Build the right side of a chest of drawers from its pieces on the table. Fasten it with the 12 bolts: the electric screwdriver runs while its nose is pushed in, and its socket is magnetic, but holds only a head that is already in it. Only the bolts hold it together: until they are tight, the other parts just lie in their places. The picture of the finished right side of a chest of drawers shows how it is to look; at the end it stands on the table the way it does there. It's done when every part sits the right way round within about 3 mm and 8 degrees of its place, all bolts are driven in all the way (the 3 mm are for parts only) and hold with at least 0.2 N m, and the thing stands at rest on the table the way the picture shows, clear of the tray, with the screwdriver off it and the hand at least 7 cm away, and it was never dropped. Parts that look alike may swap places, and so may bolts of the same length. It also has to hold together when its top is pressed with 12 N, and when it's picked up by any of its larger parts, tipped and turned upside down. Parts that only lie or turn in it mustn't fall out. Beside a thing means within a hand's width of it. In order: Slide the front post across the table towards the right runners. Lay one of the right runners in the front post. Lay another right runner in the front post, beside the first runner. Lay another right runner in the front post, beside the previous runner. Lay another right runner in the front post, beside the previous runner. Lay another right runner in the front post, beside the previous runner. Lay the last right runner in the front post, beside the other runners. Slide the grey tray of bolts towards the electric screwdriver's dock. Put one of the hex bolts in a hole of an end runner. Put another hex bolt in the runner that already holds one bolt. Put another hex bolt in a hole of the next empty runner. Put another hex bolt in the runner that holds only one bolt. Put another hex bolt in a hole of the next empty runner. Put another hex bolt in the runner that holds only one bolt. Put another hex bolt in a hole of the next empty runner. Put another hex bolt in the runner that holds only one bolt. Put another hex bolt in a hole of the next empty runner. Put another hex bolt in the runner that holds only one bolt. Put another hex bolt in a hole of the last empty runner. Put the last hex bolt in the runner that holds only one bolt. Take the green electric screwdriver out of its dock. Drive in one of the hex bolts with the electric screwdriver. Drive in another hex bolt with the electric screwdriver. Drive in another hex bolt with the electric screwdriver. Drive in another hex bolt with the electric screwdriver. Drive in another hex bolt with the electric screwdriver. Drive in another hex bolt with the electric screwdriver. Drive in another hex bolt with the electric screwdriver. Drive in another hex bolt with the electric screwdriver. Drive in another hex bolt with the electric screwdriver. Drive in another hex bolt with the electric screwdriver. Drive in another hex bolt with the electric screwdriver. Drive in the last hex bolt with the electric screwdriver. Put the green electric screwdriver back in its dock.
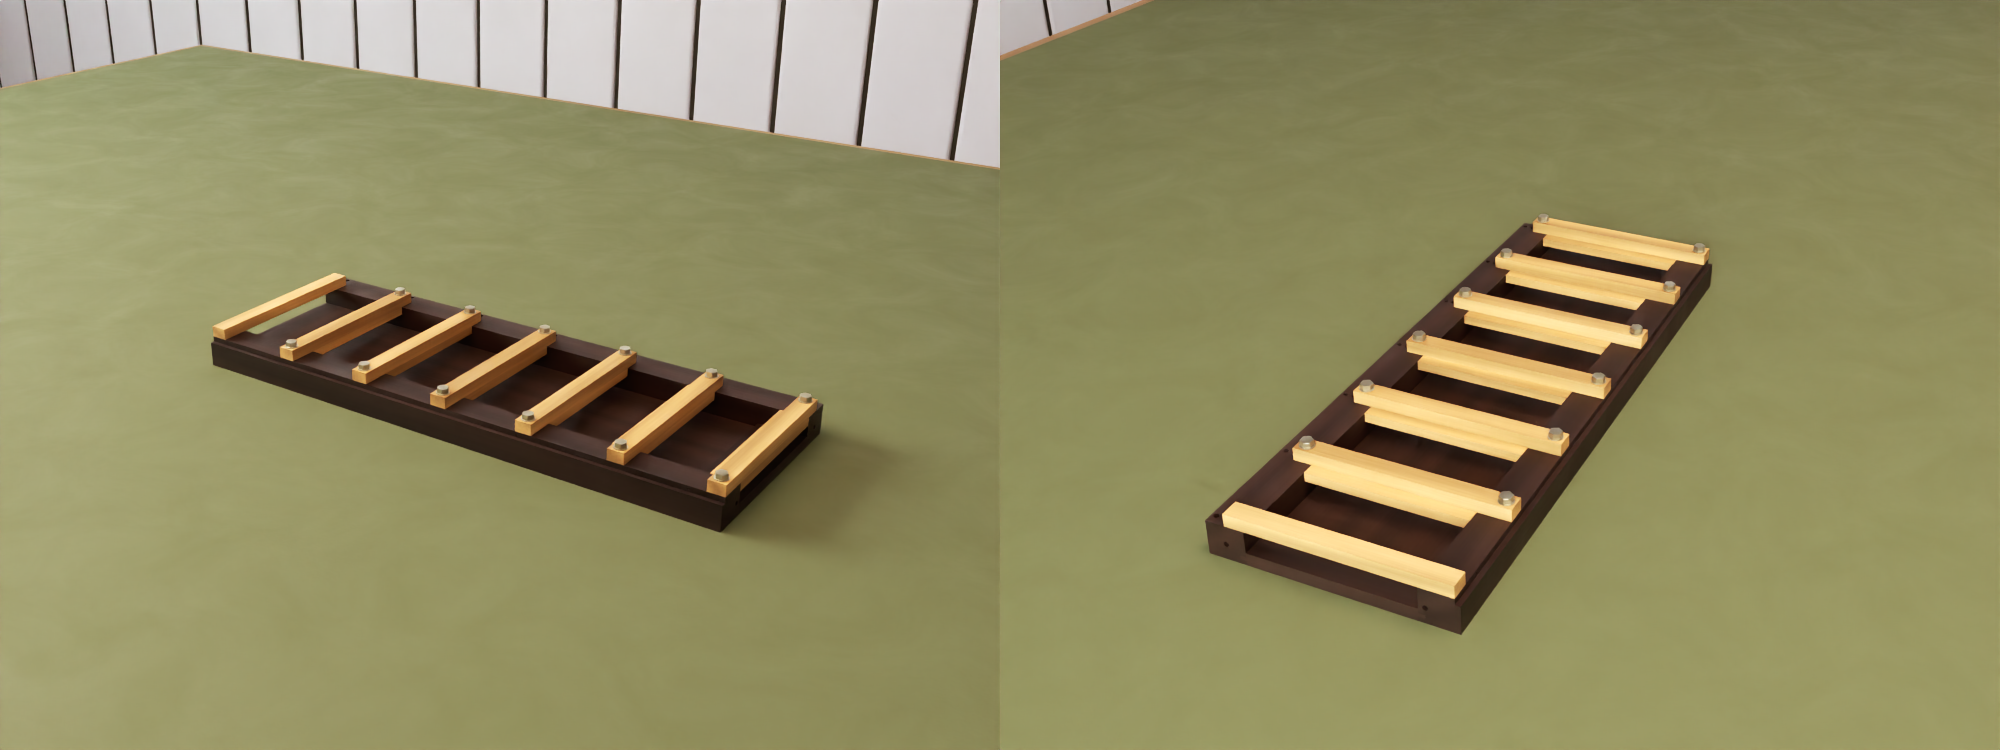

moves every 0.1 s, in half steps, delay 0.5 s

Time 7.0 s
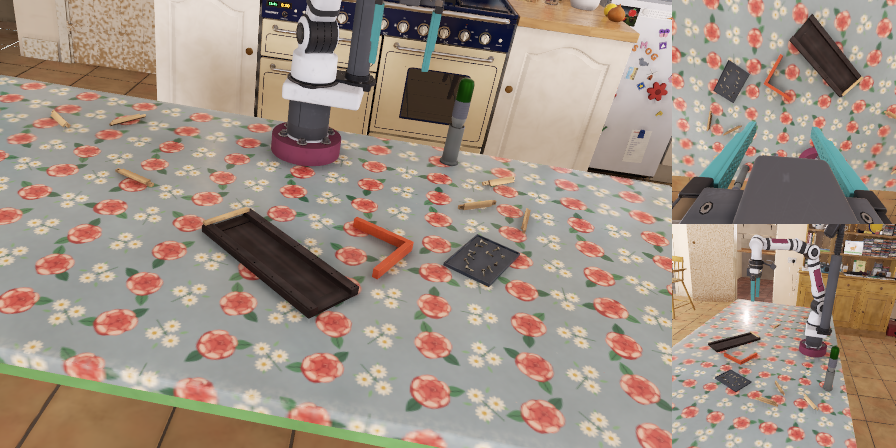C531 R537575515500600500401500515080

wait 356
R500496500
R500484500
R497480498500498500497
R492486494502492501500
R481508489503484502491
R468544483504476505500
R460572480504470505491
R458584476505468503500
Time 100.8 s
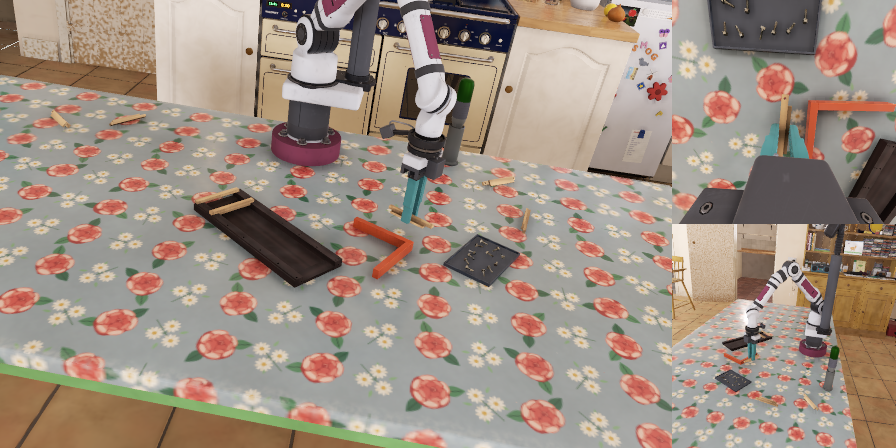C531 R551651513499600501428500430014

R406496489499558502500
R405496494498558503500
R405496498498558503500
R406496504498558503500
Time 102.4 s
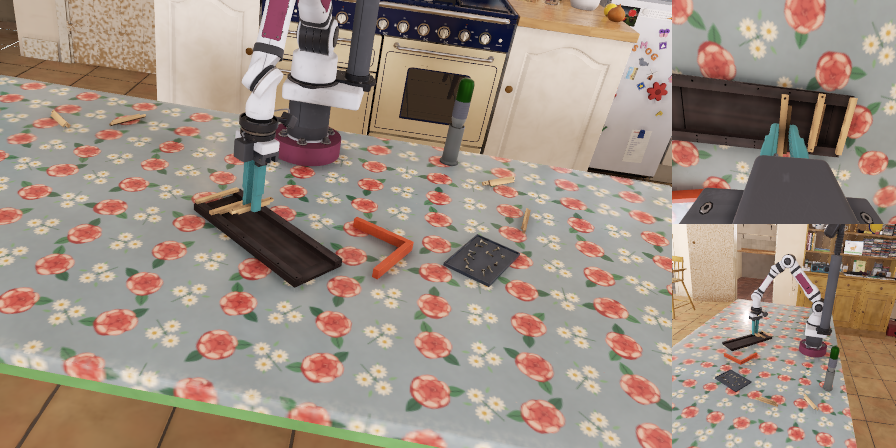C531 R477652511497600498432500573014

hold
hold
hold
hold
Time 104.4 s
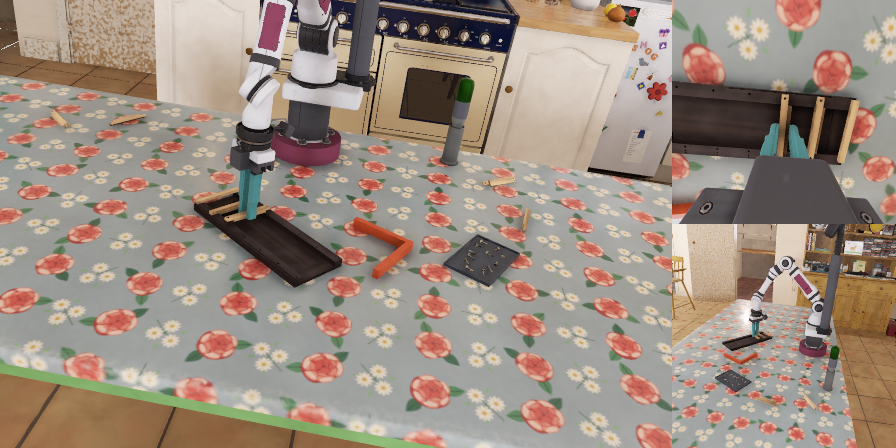C531 R476655510496600498432499574014

R502504501503500495500
R502506501503500495500
hold
R500504500501500498500
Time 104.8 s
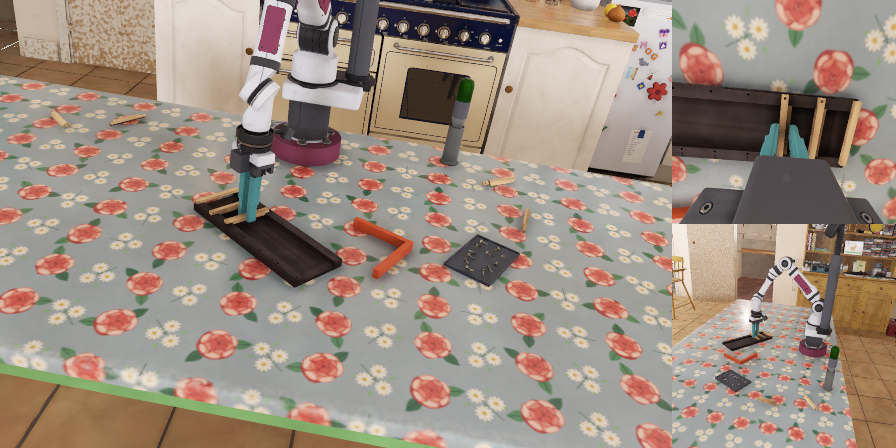C531 R476656511496600497432499574014

hold
hold
hold
hold
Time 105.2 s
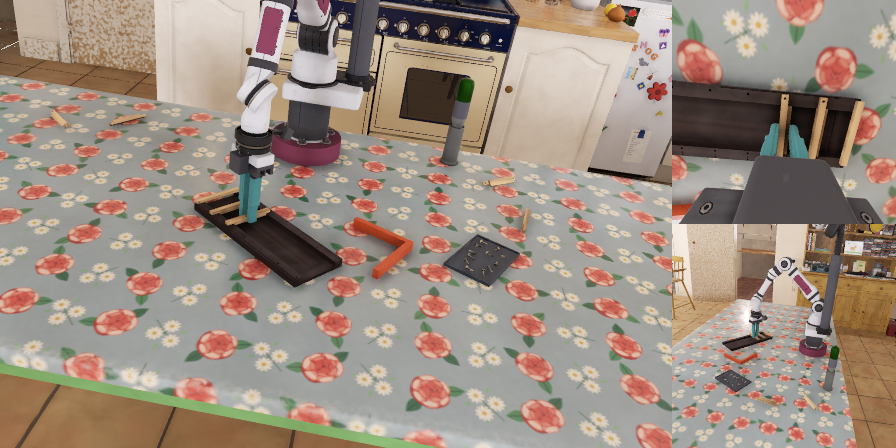C531 R477657511499600500432500574014

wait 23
R500502500500502500514
R500502500500502500510
hold
hold
hold
R500492500
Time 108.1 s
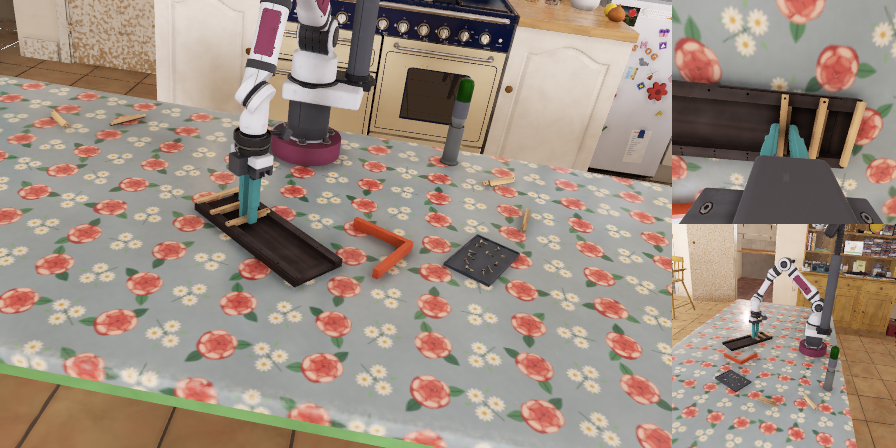C531 R477657511500600500433500574014

R502482501
R509474497503498499500
R522468493503496499500
R544472489503494499500
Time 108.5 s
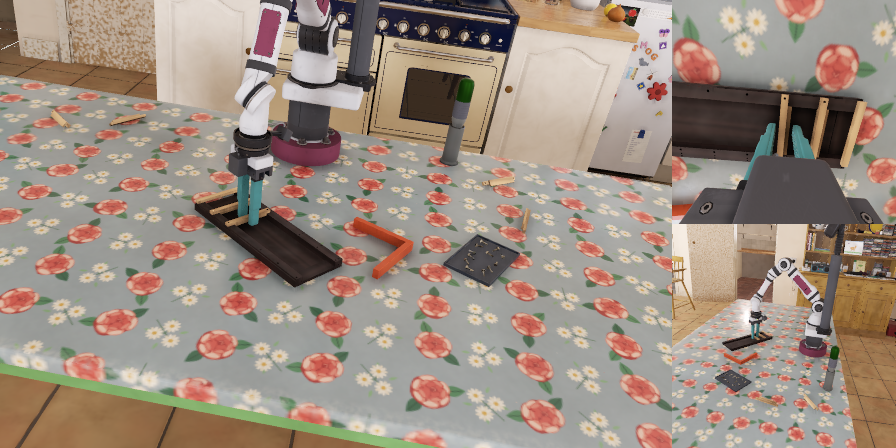C531 R477657511500600500433500574024

R569484487506492499505
R584494482507490500500
R590500481507488500500
R591502484508488498497
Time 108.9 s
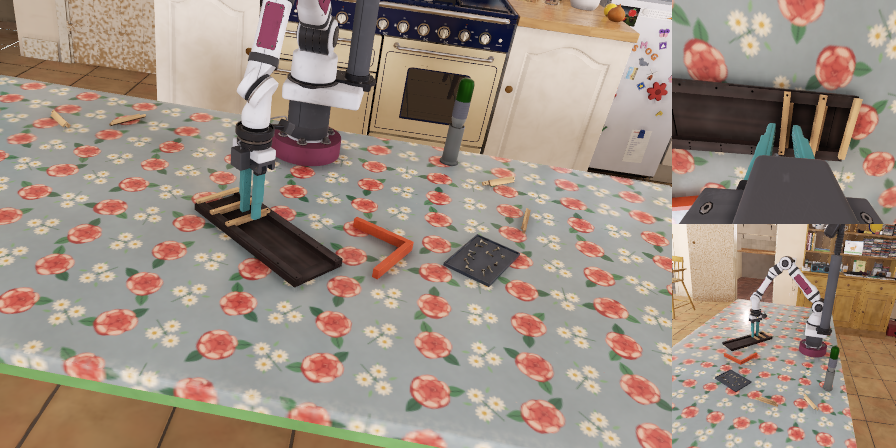C531 R479652510500600501432499573024

R591500487506488499500
R594500489504490501500
R598504491504490501500
R598504494504488501500
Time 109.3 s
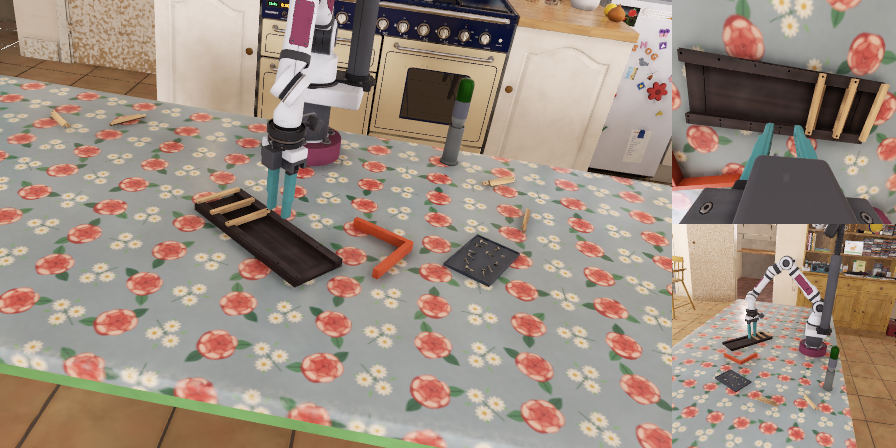C531 R496650507499600506427495568029

R597502496503488499500
R597502500503490499500
R595502506503490499503
R595500509502490501500
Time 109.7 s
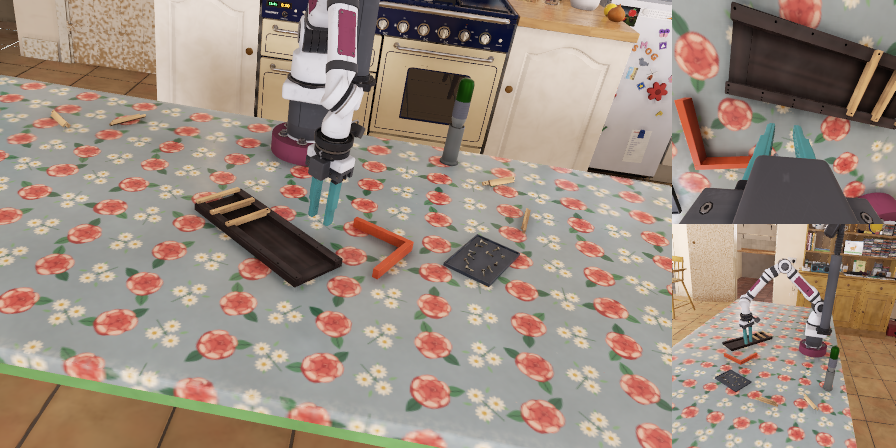C531 R517650504496599510422491561026

R598498513500490500500
R597500517500492500500
R595504521500492500500
R595504524500492500500
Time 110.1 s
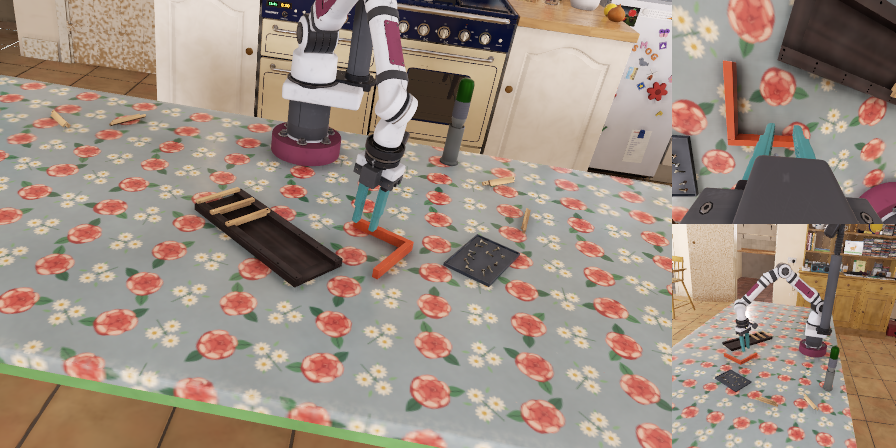C531 R538650505494599512417488554026

R596502526498492499500
R595502528498494499504
R592500529498494499500
R590500532497494498500
